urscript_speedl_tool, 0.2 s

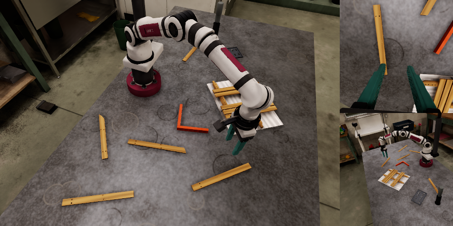R 209 609 335, 0 100 1, -22 -1 98, 45. Camera 745, 0 79 61, 100 0 0

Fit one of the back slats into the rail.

speedl(in_tool([0.179, -0.115, 0.091, 0.00, 0.00, -0.18]), a=5)
rq_move(128)
